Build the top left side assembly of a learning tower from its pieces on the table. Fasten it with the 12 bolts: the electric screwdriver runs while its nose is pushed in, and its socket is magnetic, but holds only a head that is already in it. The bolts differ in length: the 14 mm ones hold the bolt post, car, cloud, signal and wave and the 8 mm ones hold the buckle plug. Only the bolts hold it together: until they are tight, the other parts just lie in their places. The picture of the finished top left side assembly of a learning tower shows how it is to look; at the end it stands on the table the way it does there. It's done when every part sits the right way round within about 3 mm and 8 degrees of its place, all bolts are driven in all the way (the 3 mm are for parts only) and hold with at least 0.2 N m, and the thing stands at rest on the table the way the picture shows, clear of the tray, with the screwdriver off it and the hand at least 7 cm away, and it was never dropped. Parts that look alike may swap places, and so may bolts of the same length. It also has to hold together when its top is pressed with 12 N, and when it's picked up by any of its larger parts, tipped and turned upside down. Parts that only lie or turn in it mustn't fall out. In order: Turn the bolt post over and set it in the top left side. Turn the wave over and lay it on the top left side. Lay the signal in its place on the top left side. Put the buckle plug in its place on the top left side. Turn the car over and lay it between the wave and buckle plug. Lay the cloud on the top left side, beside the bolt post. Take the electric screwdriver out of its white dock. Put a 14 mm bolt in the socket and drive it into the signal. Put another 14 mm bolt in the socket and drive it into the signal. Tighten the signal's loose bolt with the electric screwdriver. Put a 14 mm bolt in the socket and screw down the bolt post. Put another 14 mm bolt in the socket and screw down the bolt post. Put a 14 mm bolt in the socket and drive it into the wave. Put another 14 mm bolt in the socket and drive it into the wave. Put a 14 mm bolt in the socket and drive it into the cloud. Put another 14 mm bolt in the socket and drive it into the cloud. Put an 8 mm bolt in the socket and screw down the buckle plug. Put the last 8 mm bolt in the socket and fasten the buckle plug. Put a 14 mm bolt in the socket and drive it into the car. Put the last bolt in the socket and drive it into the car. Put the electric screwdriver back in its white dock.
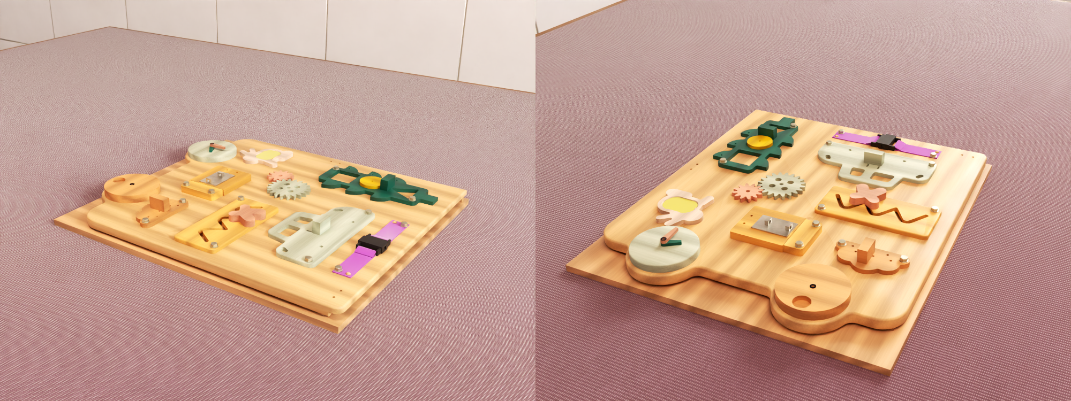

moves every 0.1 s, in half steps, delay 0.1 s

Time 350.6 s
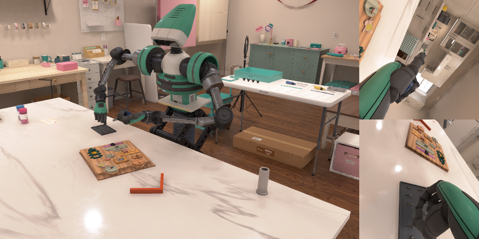C520 R387673698504600494521493402000t518539606i520552608m507544565r490542558l479541553e395584794 L431613602434427486549444567000t566405579i521460577m505461577r489464574l471455575e556634627

R507492470495518485500
R507490461493522481500
R509490455491524478500
R511488454490526476500
R510488453490526476500
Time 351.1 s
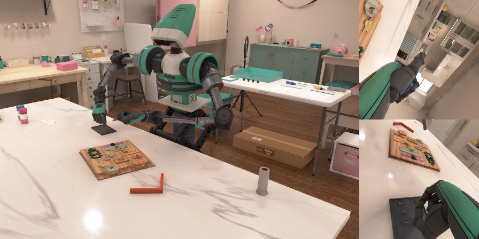C520 R390671689518597487501486401000t518539606i520552608m507544565r490542558l479541553e395591794 L431613602433427486549444567000t566405579i521460577m505461577r489464574l471455575e556634627

R510488453491526478500
R511490454491526478500
R513488454491526478500
R513490454490526476500
R513488454490528476500
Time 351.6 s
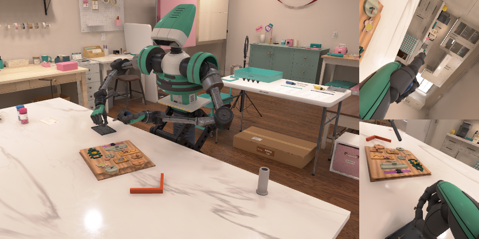C520 R394668675534590473474481405000t518539606i520552608m507544565r490542558l479541553e395602791 L431613602433427486549444567000t566405579i521460577m505461577r489464574l471455575e556634627

R513488454491528478500
R513488454491526478500
R513490454490526476500
R514490455490528476500
R514490455491528478500
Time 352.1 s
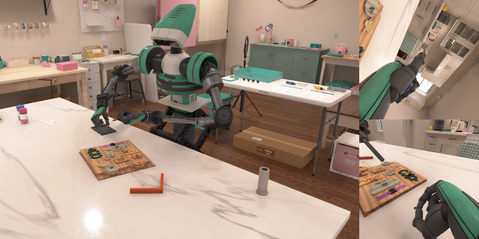C520 R398664662545578456448483417000t518539606i520552608m507544565r490542558l479541553e396612786 L431613602433427486549444567000t566405579i521460577m505461577r489464574l471455575e556634627

R511488454491526478500
R512490456493524477500
R509492464493522481500
R505494475494516487500i500496498
R505496487496510493500
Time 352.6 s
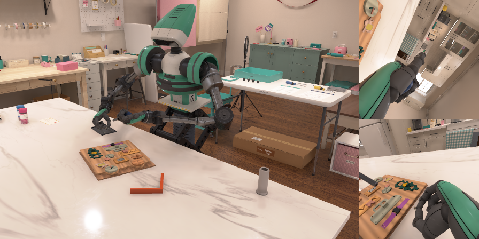C520 R401661650548565441428491431000t518539606i520552608m507544565r490542558l479541553e404629781 L431613602433427486549444567000t566405579i521460577m505461577r489464574l471455575e556634627

hold
hold
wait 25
Ri501496497
hold
hold
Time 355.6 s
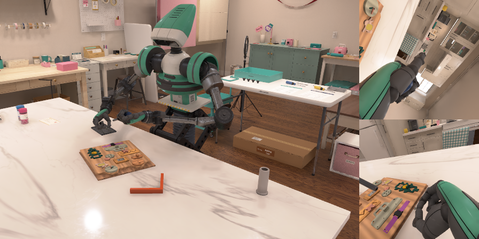C520 R401661649547564439426491433000t518539606i519551608m507544565r490542558l479541553e407632779 L431613602434427486549444567000t566405579i521460577m505461577r489464574l471455575e556634627

hold
Rt499502500
hold
hold
hold
hold
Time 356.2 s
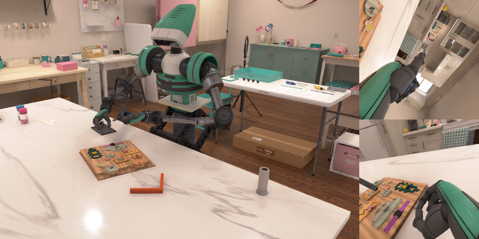C520 R401661649547564439426491433000t517539606i519551608m507544565r490542558l479541553e407632779 L431613602434427486549444567000t566405579i521460577m505461577r489464574l471455575e556634627

hold
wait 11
Rt501502499
hold
hold
hold
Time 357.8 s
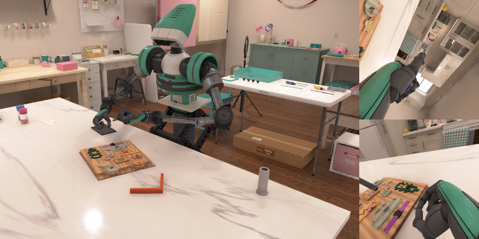C520 R401661649547564439426491433000t517539606i519551608m507544565r490542558l479541553e407632779 L431613602434427486549444567000t566405579i521460577m505461577r489464574l471455575e556634627

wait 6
L499498503500500500500
L496498511494500501500
L492496524487500502500
L485496546478500504500
L479498562467500505500e471518510
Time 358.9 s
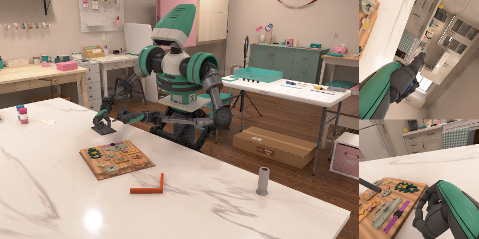C520 R401661649547564439426491433000t518539606i519551608m507544565r490542558l479541553e407632779 L429613607435425494549451572000t566405579i521460577m505461577r489464574l471455575e554636628

L476502572462500505500
L477504574463500507500
L478508564471500505500
L479510548479500504500r500499495
L485510528
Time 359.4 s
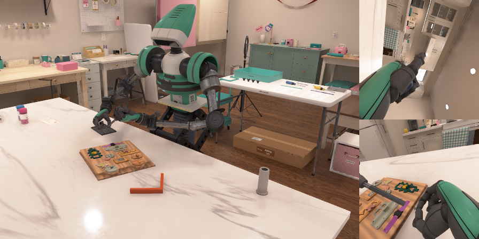C520 R401661649547564439426491433000t518539606i519551608m507544565r490542558l479541553e407632779 L423614624438423515551475583000t566405579i521460577m505461577r489464574l471455575e547640631

L491508513
L497504504500500500500m500499493
L500500500
hold
R500498500 Lr500499495
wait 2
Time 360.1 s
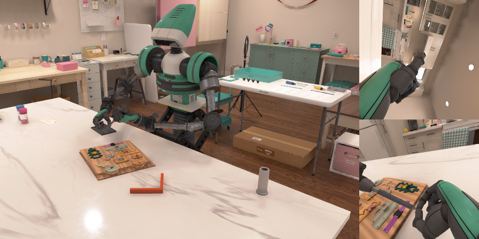C520 R401661649547564439426491433000t518539606i519551608m507544565r490542558l479541553e407632779 L421616627438423517551478583000t566405579i521460577m505461576r489464573l471455575e544642632

Ll500501498
hold
hold
hold
Lr500499495
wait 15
R503498501
R504498500
R504498500
R504498498
hold
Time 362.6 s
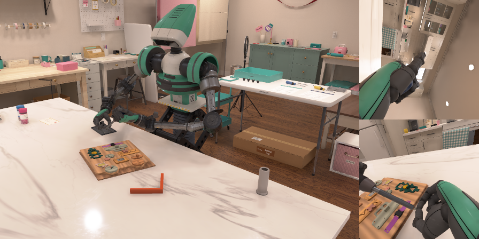C520 R402661649547564439426491433000t518539606i519551608m507544565r490542558l479541553e407633779 L421616627438423517551478583000t566405579i521460577m505461576r489464573l471456574e544642632

R502498499
R502498499
hold
R502498499
Rt500503499
hold
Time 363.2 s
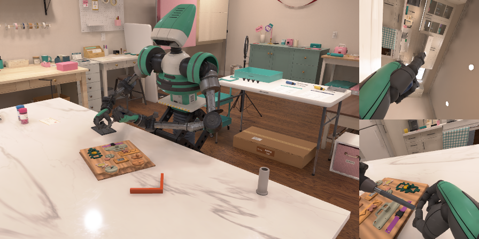C520 R402660649547564439426491433000t518539606i519551608m507544565r490542558l479541553e407633779 L421616627438423517551478583000t566405579i521460577m505461576r489464573l471456574e544642632

R500498500
Rt500502499
R501498502
hold
hold
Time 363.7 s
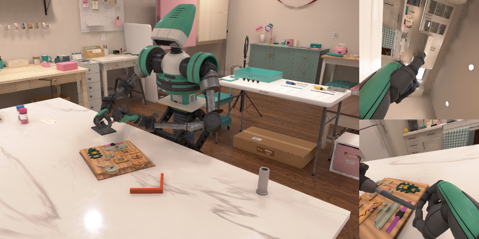C520 R402660649547564439426491433000t518539606i519551608m507544565r490542558l479541553e407633779 L421616627438423517551478583000t566405579i521460577m505461576r489464573l471456574e544642632

hold
hold
R502498499
hold
hold
hold
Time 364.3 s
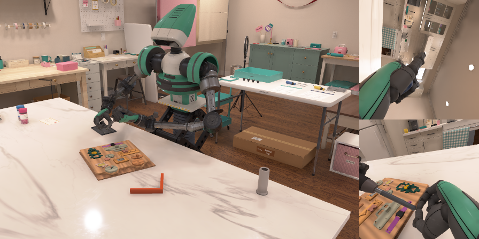C520 R402660648547564439426491433000t517539606i519551608m507544565r490542558l479541553e407633779 L421616627438423517551478583000t566405579i521460577m505461576r489465573l471456574e544642632

hold
hold
hold
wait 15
R500500500i500497498
Rt500501500i500499499
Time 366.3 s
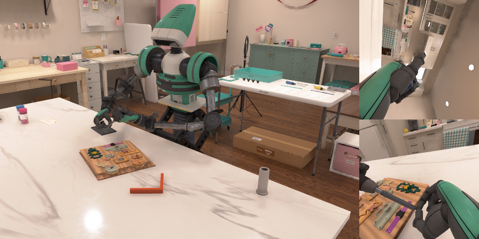C520 R402660648547564439426491433000t517539606i519551608m507544565r490542558l479541553e407633779 L421616627438423517551478583000t566405579i521460577m505461576r489465573l471456574e544642632

Rt500499500i500501500
hold
Rt500497500i500502500
Rt500497500i500503500
Ri499506500m500500502r500500502l500499503
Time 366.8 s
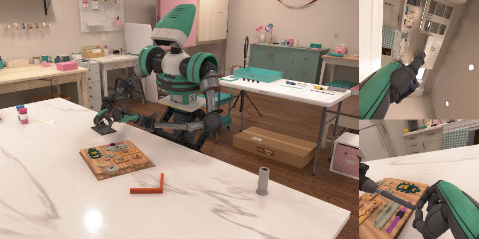C520 R402660648547564439426491433000t517537606i519553608m507544565r490542558l479541553e407633779 L421616627438423517551478583000t566405579i521460577m505461576r489465573l471456574e544642632

Rt500500501m500500506l500499504
Rm500499507r500497504l500499503
Rt500498500i499503500m500499504r500498504
Ri500502500m499499503l500500502
Rm499500502r500500502
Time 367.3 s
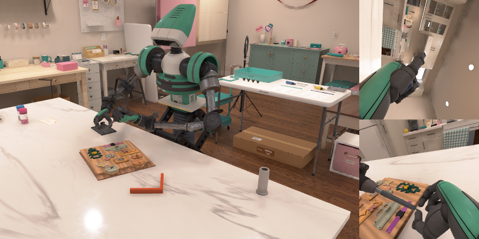C520 R402660648547564439426491433002t517535606i518560608m507543572r490539563l479540556e407633779 L421616627438423517551478583000t566405579i521460577m505461576r489465573l471456574e544642632

Rr500500502l500500502
Rm500501501r500501502l500499502 L504494498
L506490495
Rm500500501 L506484490498498496500
R501500502 L500476487496496491500
R494502510 L482472487488490481500e498494492
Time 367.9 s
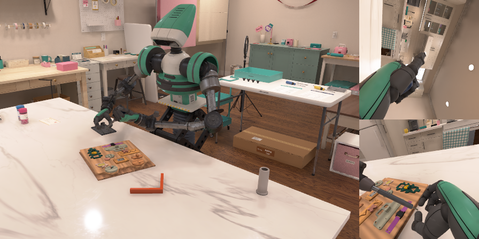C520 R402660648547564439426491433004t517534606i518561608m506544574r490540566l479539559e407633779 L422614626437424517550478584000t566405579i521460577m505461576r489465573l471456574e545641631

R483506520 L462474490484486472500
R470510524503498505500 L441476494481482467500
R459508525504494512500 L428480495477480462500
R455502504507490523500 L423486493476480461500e434486484
R459496480512486537500 L420494493478480460500
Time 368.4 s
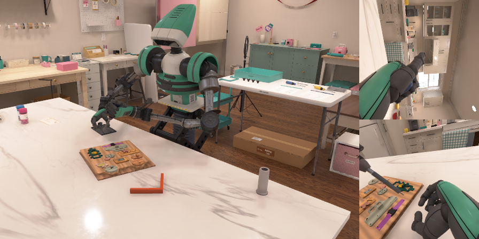C520 R396662653546566441428489432003t517533606i518561608m506543574r490540566l478539560e404627782 L410609623418445517533481593000t566405579i521460577m505461576r489465573l471456574e538641631

R463490461514482547500 L417500490477480458500
R464488451516482550500 L414506489477480458500
R464486446514482551500 L416514488478480460500
R466486445514480551500 L423522489480480463500
R468486449514480551500 L442530491484486472500
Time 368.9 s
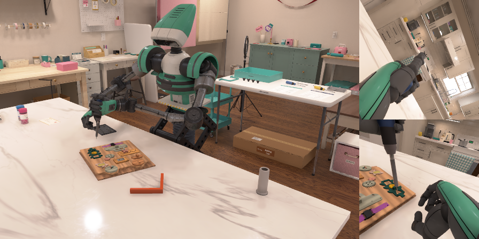C520 R385661643522587456448472419003t517533606i518561608m506543574r490540566l478539560e397627769 L387611619402481509510493599000t566405579i521460577m505461576r489465573l471456574e517634626

R470488452512482547500 L463536494490490480500
R477490462510488538500 L483534497
R486492476508492525500 L496522500e494498501
R494496487504496513500 L501512502
hold
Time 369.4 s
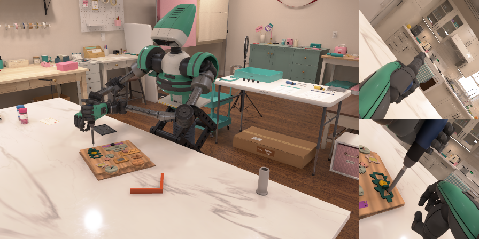C520 R377659632493594466473466410003t517533606i518561608m506543574r490540566l478539560e394626755 L378620618400496502502500600000t566405579i521460577m505461576r489465573l471456574e508632628

L500500500
L500498500498500496500
hold
hold
L501500502502500499500
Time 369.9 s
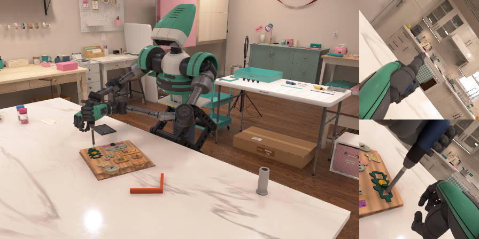C520 R377659632491594467474466410003t517533606i518561608m506543574r490540566l478539560e394626754 L378621617400497502502501600000t566405579i521460577m505461576r489465573l471456574e508632628

hold
hold
hold
hold
hold
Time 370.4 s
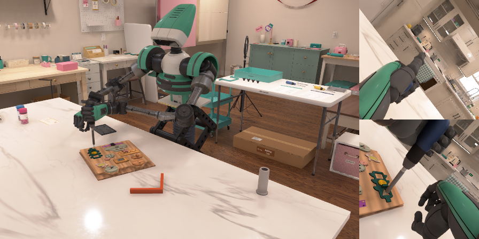C520 R377659632491594467474466410003t517533606i518561608m506543574r490540566l478539560e394626754 L378621618400497502502500600000t566405579i521460577m505461576r489465573l471456574e508632628

hold
hold
hold
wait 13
L502500499
L501506497
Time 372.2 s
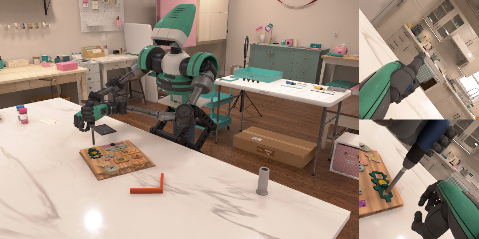C520 R377659632491594467474466410003t517533606i518561608m506543574r490540566l478539560e394626754 L378621618400497502502500600000t566405579i521460577m505461576r489465573l471456574e508632628

L501508497
L500506500
L501504502
hold
hold
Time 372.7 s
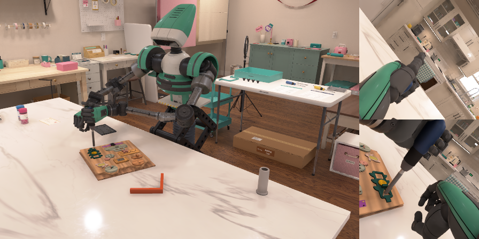C520 R377659632491594467474466410003t517533606i518561608m506543574r490540566l478539560e394626754 L378623617400497502502500600000t566405579i521460577m505461576r489465573l471456574e508632629

hold
hold
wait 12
L500500500
L500502500
L501502502
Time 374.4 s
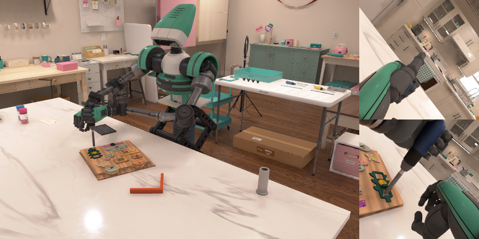C520 R377659632491594467474466410003t517533606i518561608m506543574r490540566l478539560e394626754 L378623617400497502502500600000t566405579i521460577m505461576r489465573l471456574e508632629

L501502502
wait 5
Lr500499494
L500500500
L500498500
L500496500
L502494499
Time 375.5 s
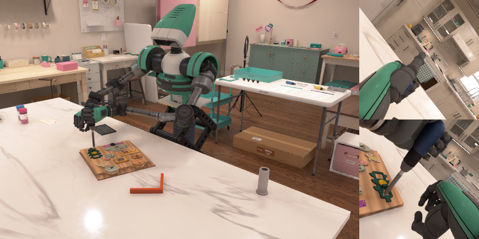C520 R377659632491594467474466410003t517533606i518561608m506543574r490540566l478539560e394626754 L378624617400497502502500600000t566405579i521460577m505461576r489465573l471456575e508632629

hold
hold
hold
hold
hold
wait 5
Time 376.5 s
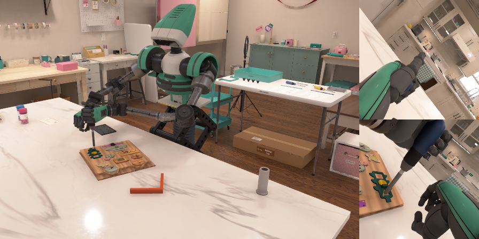C520 R377659632491594467474466410003t517533606i518561608m506543574r490540566l478539560e394626754 L378623617400497502502500600000t566405579i521460577m505461576r489465573l471456574e508632629

hold
hold
hold
hold
hold
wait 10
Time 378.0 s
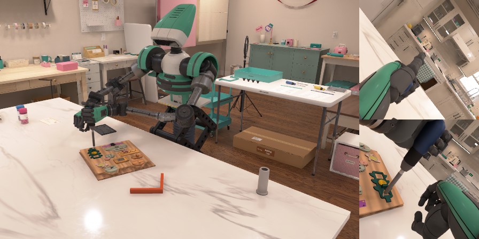C520 R377659632491594467474466410003t517533606i518561608m506543574r490540566l478539560e394626754 L378623617400497502502500600000t566405579i521460577m505461576r489465573l471456574e508632629

hold
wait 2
L501500502
hold
L501500502
L501502502
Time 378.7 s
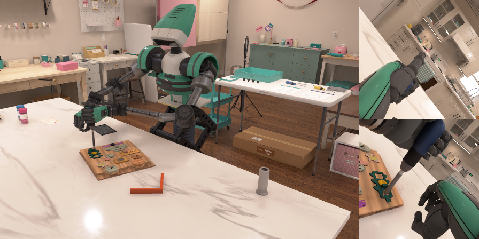C520 R377659632491594467474466410003t517533606i518561608m506543574r490540566l478539560e394626754 L378623617400497502502500600000t566405579i521460577m505461576r489465573l471456574e508632629

hold
hold
hold
L500498500
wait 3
L498500501
hold
